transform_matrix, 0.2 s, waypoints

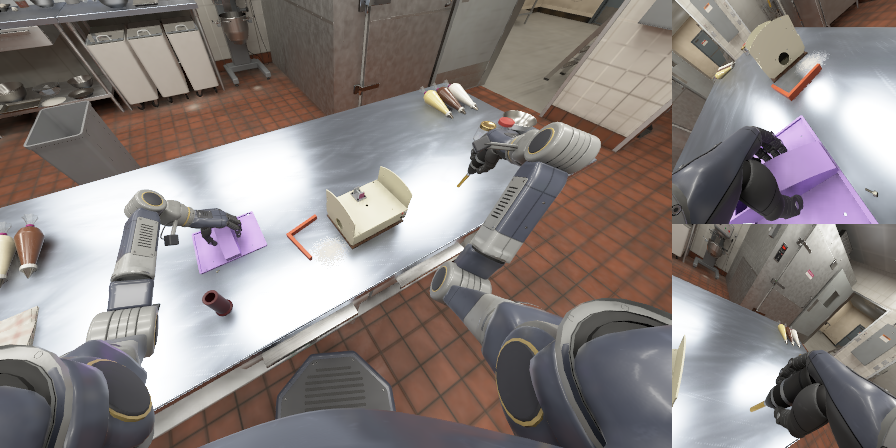R 564 -421 289, 29 -7 -95, 92 -24 30, 26, tips 9 28 123, 25 68 125, 5 70 125, -10 43 56, -22 42 51. L 542 331 43, 0 0 -100, -42 91 0, 61, tips 15 -9 124, 21 -85 125, 4 -85 126, -12 -85 122, -27 -86 110. Base. Camera 108 -6 674, 59 -4 -80, -7 -100 0
right matrix: 0.248 0.925 0.289 0.564 0.969 -0.236 -0.075 -0.421 -0.001 0.299 -0.954 0.289; gripper: 0.026; thumb: 0.009 0.028 0.123; index: 0.025 0.068 0.125; middle: 0.005 0.070 0.125; ring: -0.010 0.043 0.056; little: -0.022 0.042 0.051
left matrix: -0.906 -0.422 -0.003 0.542 -0.422 0.906 0.003 0.331 0.001 0.004 -1.000 0.043; gripper: 0.061; thumb: 0.015 -0.009 0.124; index: 0.021 -0.085 0.125; middle: 0.004 -0.085 0.126; ring: -0.012 -0.085 0.122; little: -0.027 -0.086 0.110
base: 0.000 0.000 0.000

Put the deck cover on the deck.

right matrix: 0.255 0.924 0.285 0.564 0.967 -0.243 -0.077 -0.421 -0.002 0.295 -0.955 0.290; gripper: 0.011; thumb: 0.015 0.056 0.113; index: 0.022 0.055 0.121; middle: 0.005 0.054 0.119; ring: -0.011 0.043 0.056; little: -0.021 0.042 0.051
left matrix: -0.909 -0.417 -0.008 0.541 -0.417 0.909 0.001 0.331 0.007 0.004 -1.000 0.043; gripper: 0.020; thumb: 0.016 -0.038 0.120; index: 0.021 -0.068 0.124; middle: 0.004 -0.076 0.125; ring: -0.012 -0.077 0.122; little: -0.027 -0.081 0.109
base: 0.000 0.001 0.000
